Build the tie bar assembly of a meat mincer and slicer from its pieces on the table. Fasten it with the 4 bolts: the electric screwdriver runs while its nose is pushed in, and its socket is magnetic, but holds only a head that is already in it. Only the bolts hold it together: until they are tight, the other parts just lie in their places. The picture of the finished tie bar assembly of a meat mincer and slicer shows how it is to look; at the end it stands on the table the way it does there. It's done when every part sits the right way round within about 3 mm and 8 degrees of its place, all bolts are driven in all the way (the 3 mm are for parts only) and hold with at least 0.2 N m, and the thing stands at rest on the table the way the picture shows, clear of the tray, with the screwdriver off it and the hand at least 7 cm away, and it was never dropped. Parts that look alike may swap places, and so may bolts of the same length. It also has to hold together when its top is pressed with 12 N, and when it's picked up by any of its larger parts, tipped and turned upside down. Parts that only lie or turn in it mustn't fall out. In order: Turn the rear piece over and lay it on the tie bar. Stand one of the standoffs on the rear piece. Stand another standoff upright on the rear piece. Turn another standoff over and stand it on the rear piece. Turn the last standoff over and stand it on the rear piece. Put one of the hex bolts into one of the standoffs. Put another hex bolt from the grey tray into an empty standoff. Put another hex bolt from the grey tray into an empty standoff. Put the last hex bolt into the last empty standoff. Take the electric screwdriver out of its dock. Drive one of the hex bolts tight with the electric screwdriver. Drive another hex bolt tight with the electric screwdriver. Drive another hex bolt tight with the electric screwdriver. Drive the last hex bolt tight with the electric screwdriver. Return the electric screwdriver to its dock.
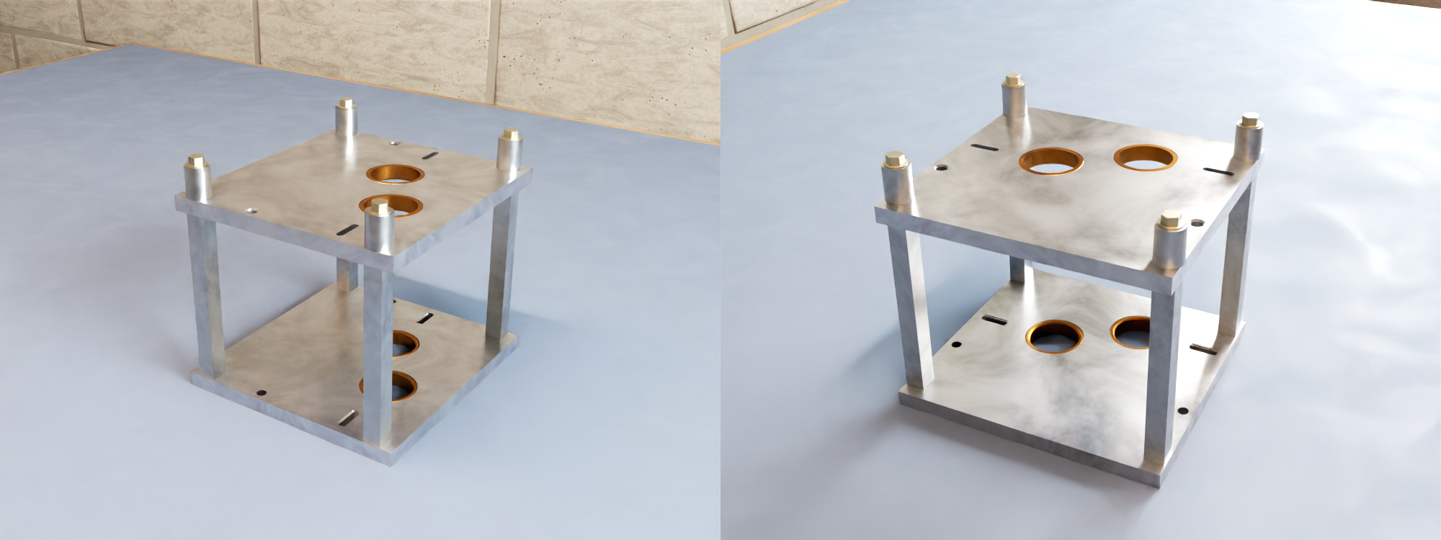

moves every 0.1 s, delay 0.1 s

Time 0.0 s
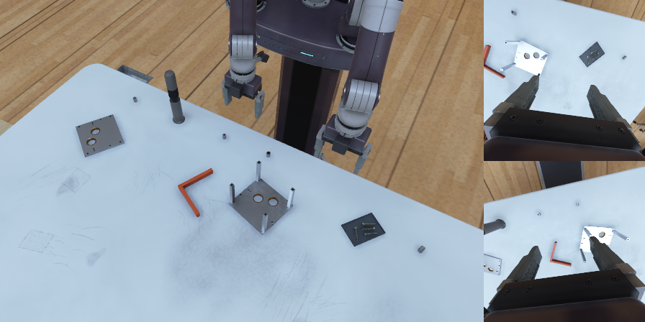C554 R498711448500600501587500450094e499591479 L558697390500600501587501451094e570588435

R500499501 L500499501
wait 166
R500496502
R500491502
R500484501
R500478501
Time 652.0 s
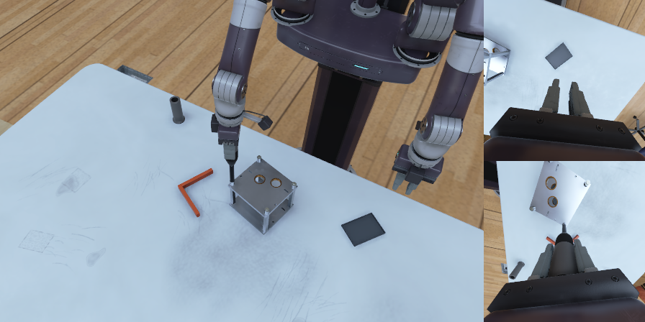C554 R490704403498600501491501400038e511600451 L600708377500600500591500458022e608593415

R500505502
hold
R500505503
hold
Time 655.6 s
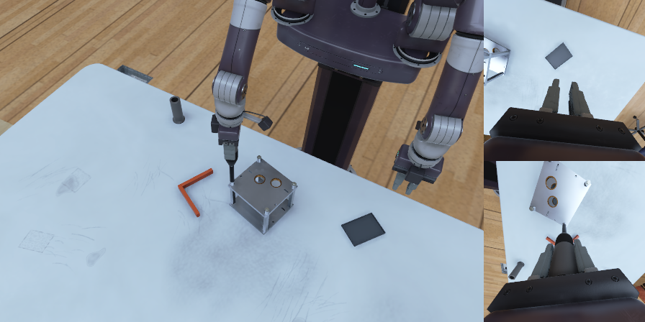C554 R490704403498600501491501400038e511601451 L600708377500600500591500458022e608593415

hold
hold
hold
hold
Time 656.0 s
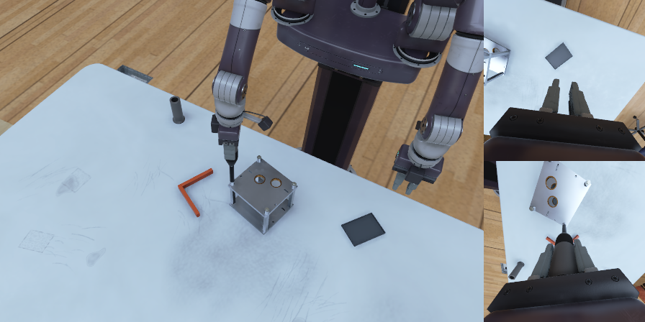C554 R490704403498600501491501400038e511601451 L600708377500600500591500458022e608593415

hold
hold
hold
hold
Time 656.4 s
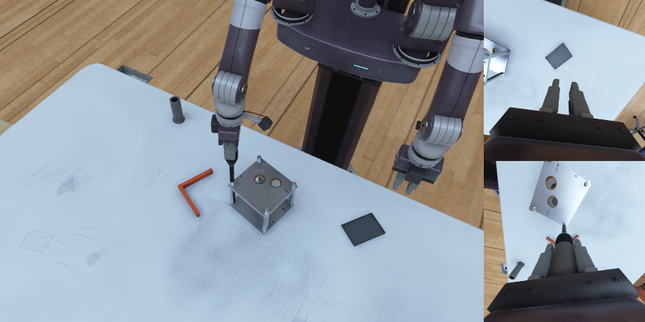C554 R490704403498600501491501400038e511601451 L600708377500600500591500458022e608593415

hold
R500505502
hold
hold
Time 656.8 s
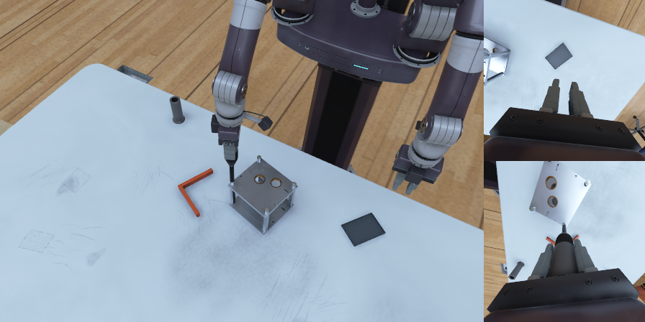C554 R490704403498600501491501400038e511601451 L600708377500600500591500458022e608593415

hold
hold
hold
hold
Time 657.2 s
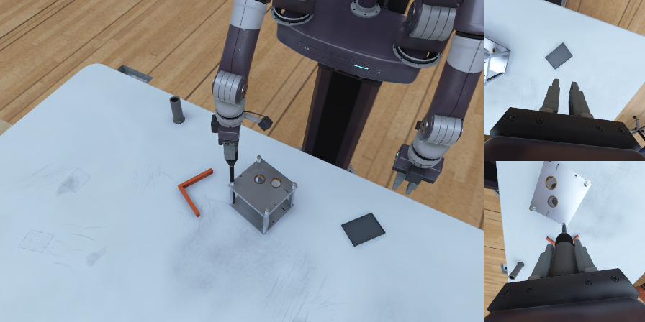C554 R490704403498600501491501400038e511601451 L600708377500600500591500458022e608593415

hold
hold
hold
hold
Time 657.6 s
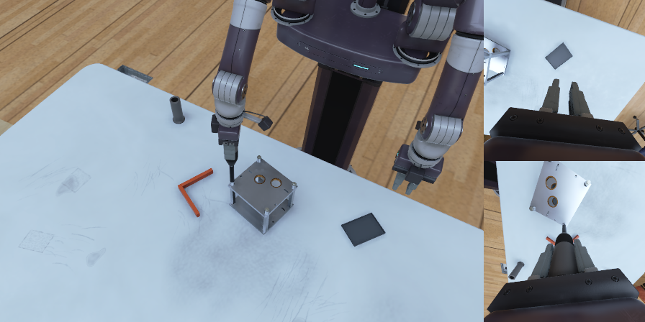C554 R490704403498600501491501400038e511601451 L600708377500600500591500458022e608593415

hold
hold
hold
hold
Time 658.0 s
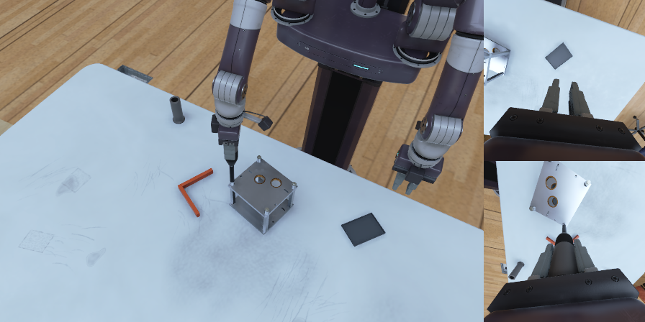C554 R490704403498600501491501400038e511601451 L600708377500600500591500458022e608593415

hold
hold
hold
hold
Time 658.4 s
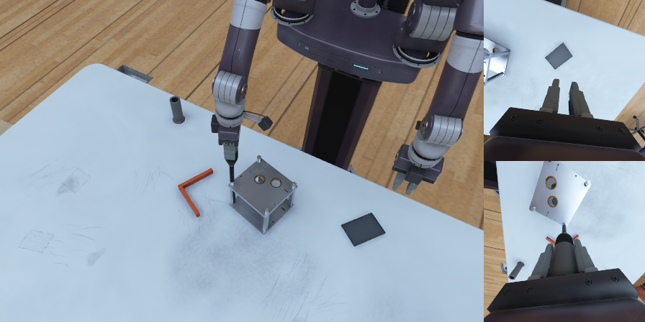C554 R490704403498600501491501400038e511601451 L600708377500600500591500458022e608593415

hold
hold
hold
hold
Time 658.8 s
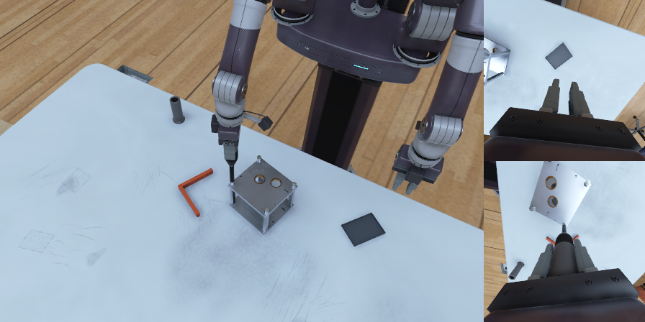C554 R490704403498600501491501400038e511601451 L600708377500600500591500458022e608593415

hold
hold
hold
hold
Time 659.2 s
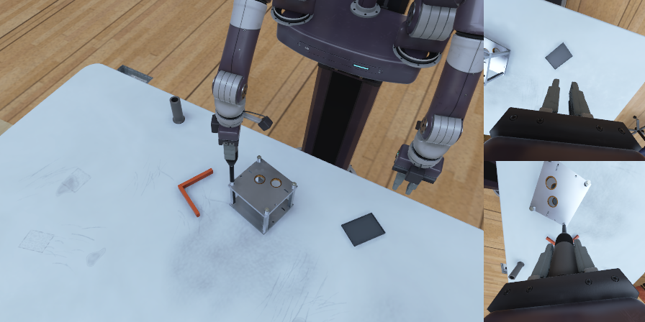C554 R490704403498600501491501400038e511601451 L600708377500600500591500458022e608593415

hold
hold
hold
hold
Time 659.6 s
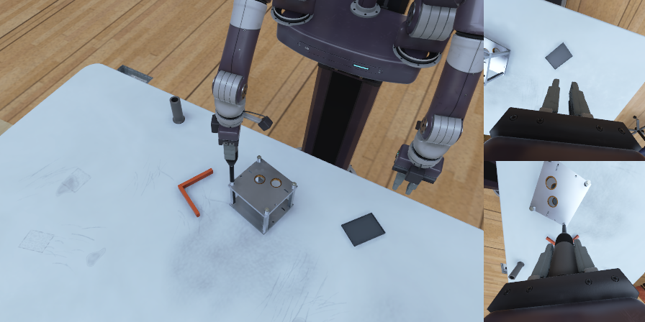C554 R490704403498600501491501400038e511601451 L600708377500600500591500458022e608593415

hold
hold
hold
hold
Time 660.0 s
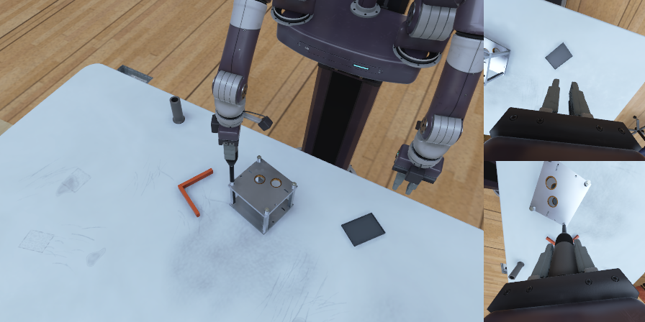C554 R490704403498600501491501400038e511601451 L600708377500600500591500458022e608593415

hold
hold
hold
hold
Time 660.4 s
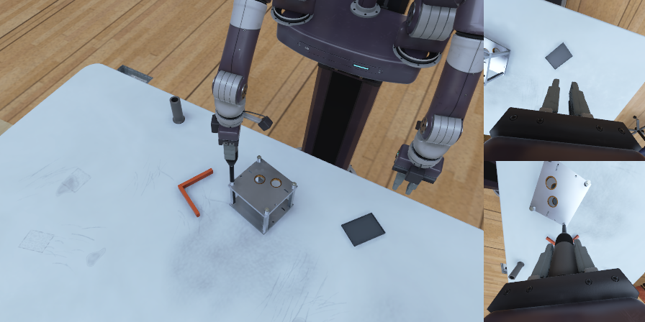C554 R490704403498600501491501400038e511601451 L600708377500600500591500458022e608593415

hold
hold
hold
hold
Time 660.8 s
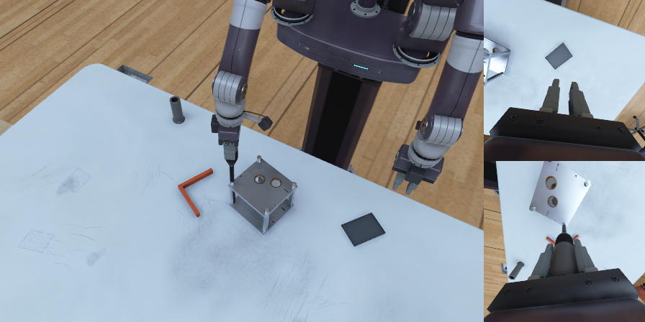C554 R490704403498600501491501400038e511601451 L600708377500600500591500458022e608593415

hold
hold
hold
hold
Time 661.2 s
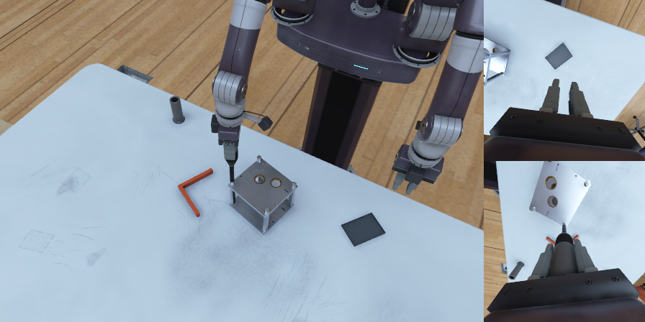C554 R490704403498600501491501400038e511601451 L600708377500600500591500458022e608593415

hold
hold
hold
hold
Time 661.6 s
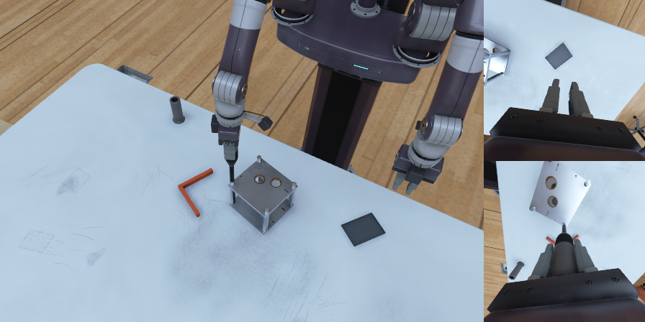C554 R490704403498600501491501400038e511601451 L600708377500600500591500458022e608593415

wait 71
R499502502
R499499502
R500493503
R499488505
R496484509501498501500
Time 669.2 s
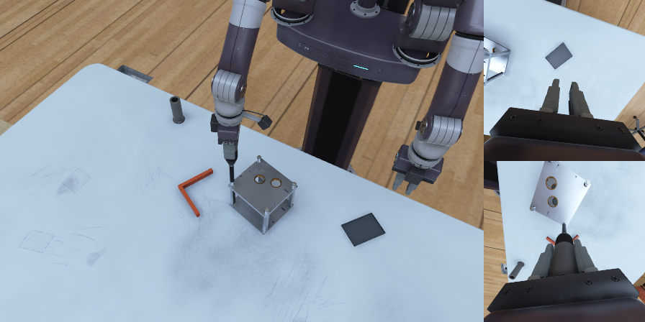C554 R490703403498600500491500400038e511599453 L599708377500600500591500458022e608593416

R492480516501495501500
R487483524500493500500
R482488532500492500500
R478494539500493500500
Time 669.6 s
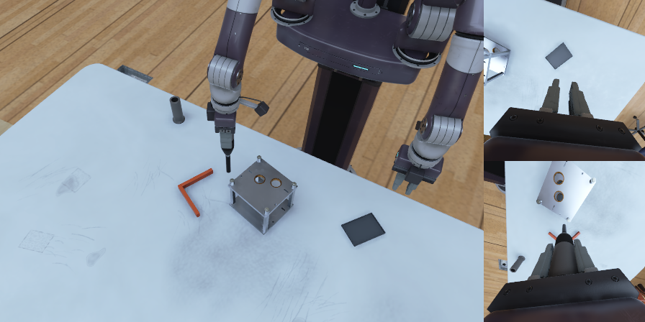C554 R486697411498600501499501400038e509592460 L600708377500600500591500458022e608592416

R476500543501494500500
R475502544e487496522
R474502545
R474503546500501500500
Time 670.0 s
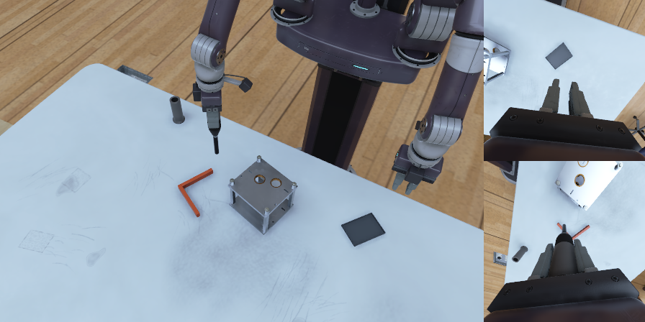C554 R475697429499600501506501400038e504589469 L599708377500600500591500458022e608593416

R474504545
R474504545500502500500
R474504546501504500500
R474504546501504501500
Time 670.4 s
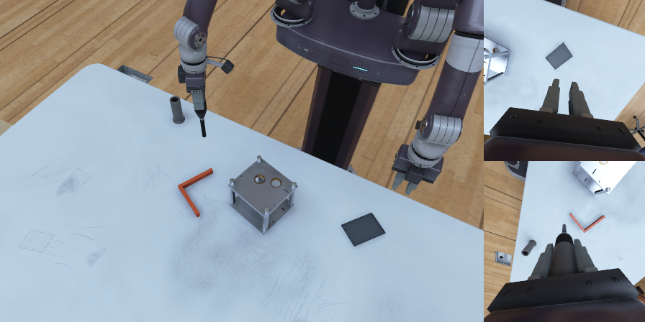C554 R465699445499600500505500400038e499588476 L599707377500600500591500458022e608593416

R474504546501504501500
R474505545500504501500
R475505544500504500500
R475504544
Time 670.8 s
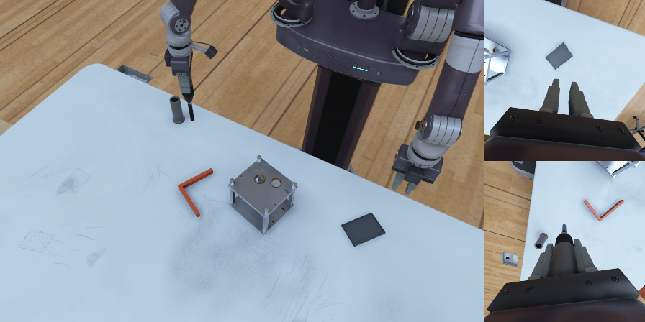C554 R453703466499600500498500400038e489590488 L599708377500600500591500458022e608593416

R475504545
R474505545501498501500
R475506543501495502500
R479507537501493501500
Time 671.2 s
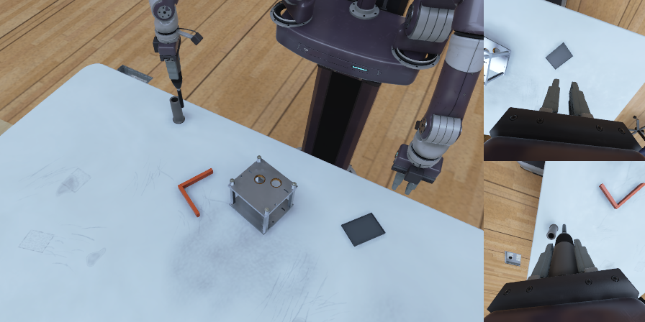C554 R441705485500600500499500400038e482593498 L599708377500600500591500458022e608593416

R484507529501491501500
R489506520500492501500
R495504511500494501500
R499501505
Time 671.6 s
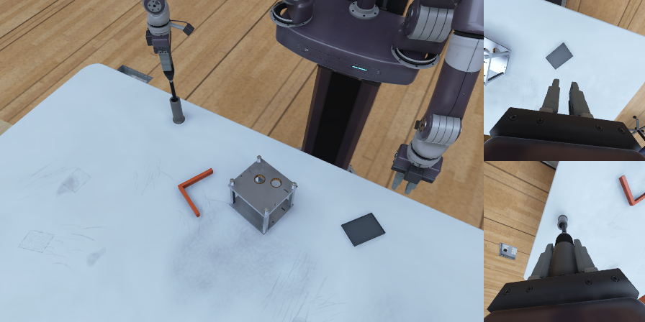C554 R435709495499600499510500400038e478596502 L599707377500600500591500458022e608593416

hold
hold
hold
hold
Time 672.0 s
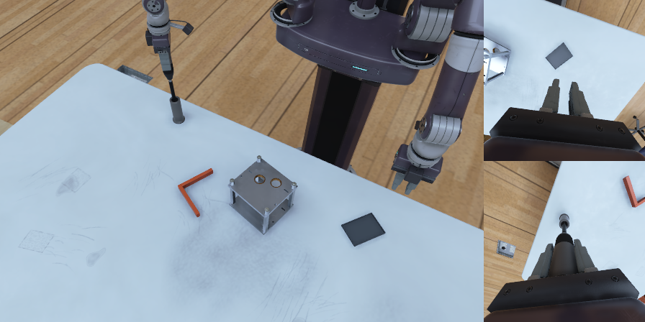C554 R435710496499600500512500401038e478597503 L599708377500600500591500458022e608593416

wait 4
R501498501
R501499501
R502501500
R502502500
R502502500
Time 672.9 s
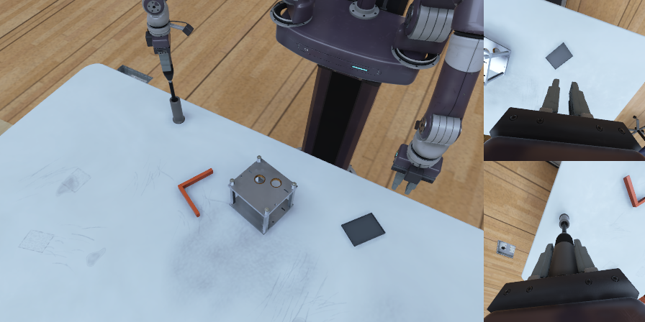C554 R435711496499600500512500401038e477597503 L599708377500600500591500458022e608593416

R502503500
R502505500
R501506501
R501507501
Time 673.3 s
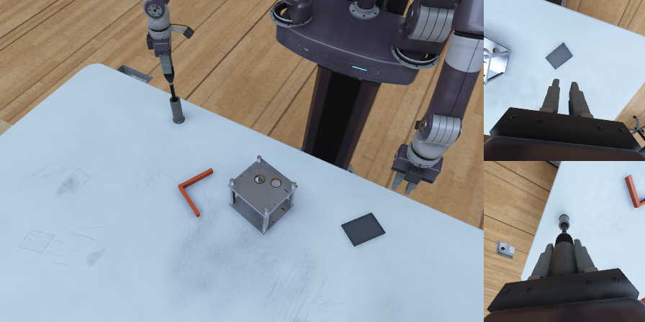C554 R435714496499600500512500401038e476599502 L599708377500600500591500458022e608593416

R502507501
R502507500
R501506500
R501506500
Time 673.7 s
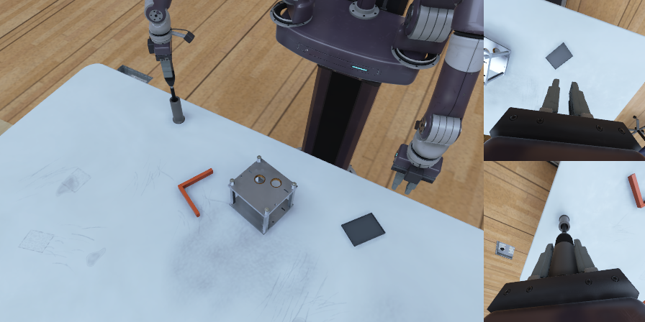C554 R435718496499600500512500401038e474602502 L599708377500600500591500458022e608593416

R502506501
R502506501
R501507500
R501507500
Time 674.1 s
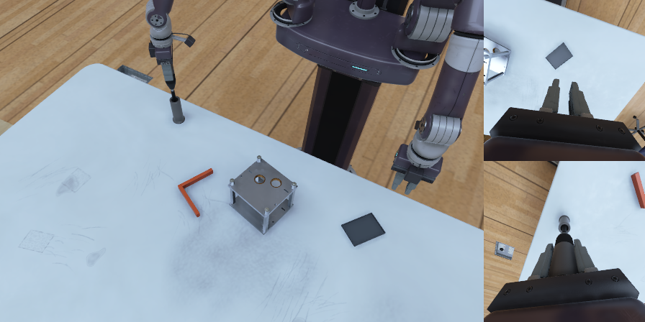C554 R435722496499600500512500401038e472605502 L599708377500600500591500458022e608593416

R502507500
R502506501
R502506501
R501507501
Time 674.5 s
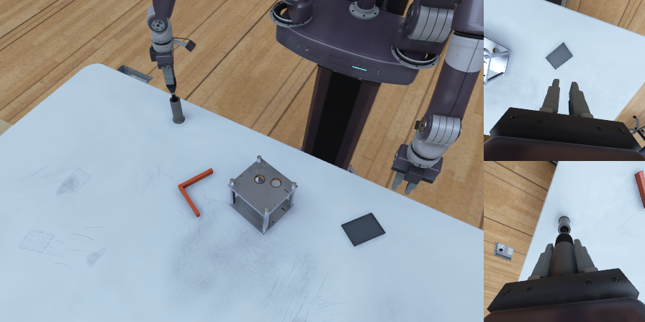C554 R435726497499600500512500401038e471608502 L599708377500600500591500458022e608593416

R501507500
R502506500
R502506500
R501506500
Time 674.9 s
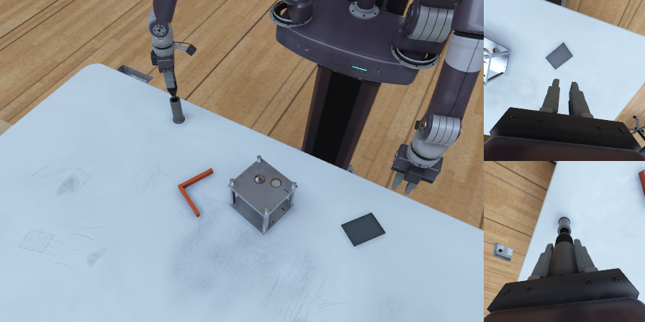C554 R435730496499600500512500401038e470611502 L599708377500600500591500458022e608593416

R501507501
R501507501
R501506500
R502506500
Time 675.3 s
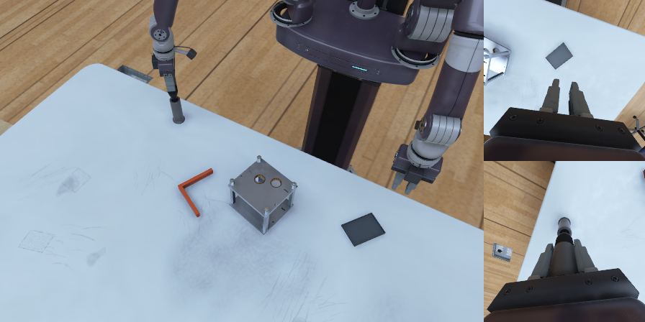C554 R435734496499600500512500401038e468615501 L599708377500600500591500458022e608593416

R502505500
R501502501
R501501501
R502501501
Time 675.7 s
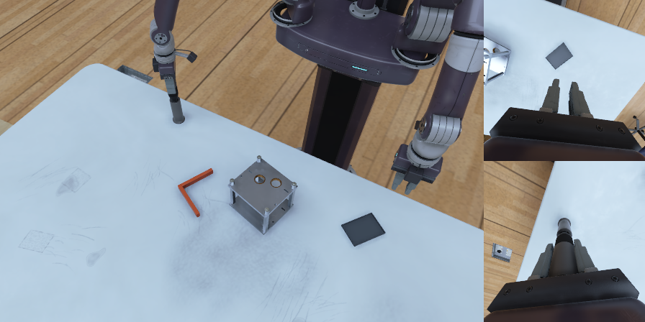C554 R435736497499600500512500401038e467617501 L599708377500600500591500458022e608593416

R502502500
R501502500
R501501501
R500501501
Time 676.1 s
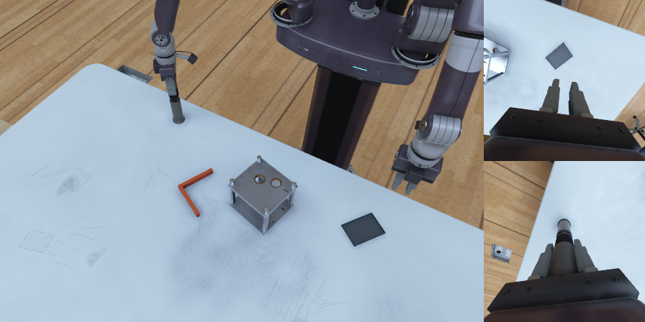C554 R435738496499600500512500401038e467618501 L599708377500600500591500458022e608593416

R500502501
hold
hold
hold
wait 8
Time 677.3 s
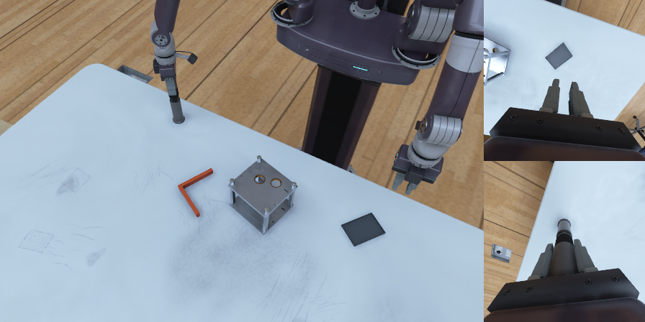C554 R435738496499600500512500401038e467618501 L599708377500600500591500458022e608593416

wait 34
R500503501500500501528
hold
hold
hold
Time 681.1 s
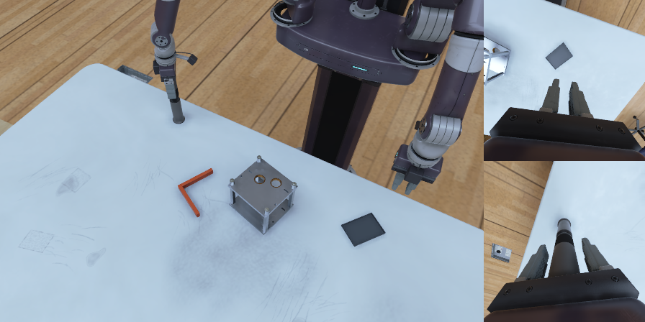C554 R435739496498600500512500401066e467619501 L599708377500600500591500458022e608593416

R502499501
R502495501
R501489501
R501481501
R501474501
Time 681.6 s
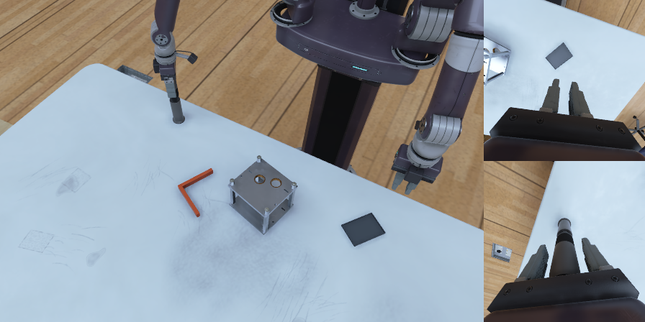C554 R435736497498600500512500401066e468615502 L599707377500600500591500458022e608593416

R501467500
R501464500
R501466500
R502471500
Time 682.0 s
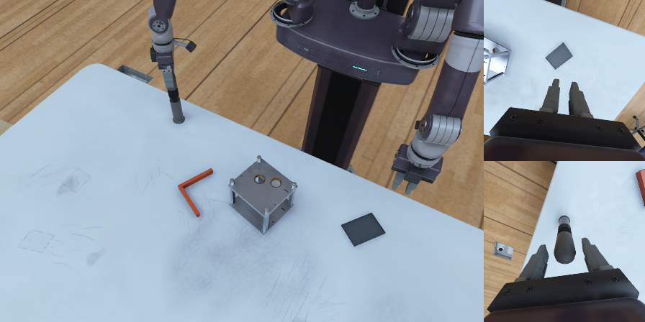C554 R435724497498600500512500401066e472607502 L599708377500600500591500458022e608593416

R502479500
R501486500
R501492500
hold
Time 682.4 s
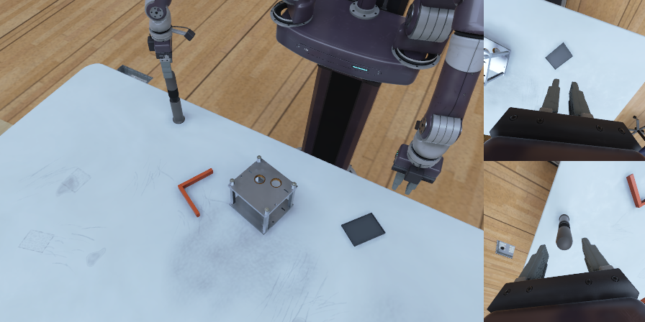C554 R435714496498600500512500401066e476599502 L599708377500600500591500458022e608593416

hold
hold
hold
hold
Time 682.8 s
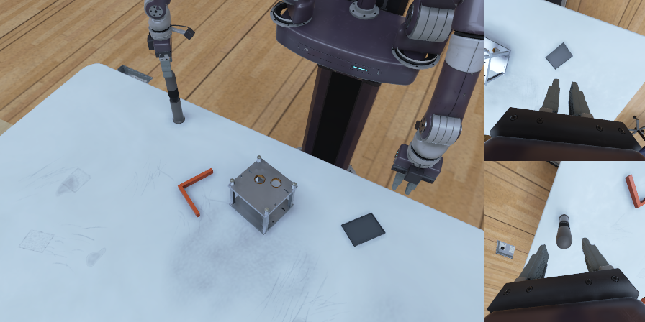C554 R435714496498600500512500401066e476599502 L599708377500600500591500458022e608593416

hold
hold
hold
hold
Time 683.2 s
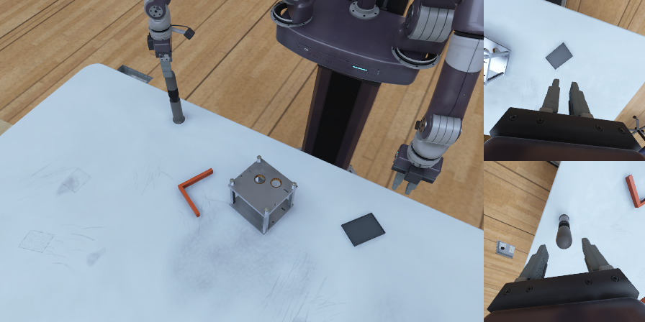C554 R435714496498600500512500401066e476599502 L599708377500600500591500458022e608593416

done
